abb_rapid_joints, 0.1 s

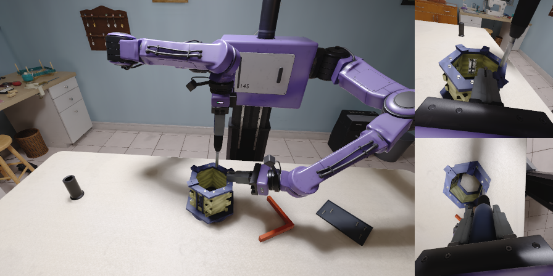R joints 107 53 85 133 69 108 131, 348 -134 297, 0 1 -100, -100 -7 0, 34. L joints 81 29 60 93 23 -41 63, 407 -82 149, -22 -94 -25, -97 23 0, 2. Torso joints 790. Base. Camera 889 -95 620, -82 -12 -56, -15 99 1
T_ROB_R: MoveAbsJ [107.3,52.9,85.0,133.0,69.2,107.8,130.9], vmax, fine, tool0;
T_ROB_R: g_MoveTo 34.4;
T_ROB_L: MoveAbsJ [81.0,28.8,60.3,93.0,22.7,-41.3,63.2], vmax, fine, tool0;
T_ROB_L: g_MoveTo 2.0;
Set_torso [789.7];
Set_base [0.0,0.0,0.0];

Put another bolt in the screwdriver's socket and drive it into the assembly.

T_ROB_R: MoveAbsJ [106.6,53.3,84.8,133.1,69.2,107.0,131.0], vmax, fine, tool0;
T_ROB_R: g_MoveTo 24.6;
T_ROB_L: MoveAbsJ [81.1,28.6,59.9,92.7,22.5,-41.1,63.4], vmax, fine, tool0;
T_ROB_L: g_MoveTo 3.4;
Set_base [0.1,0.0,0.0];
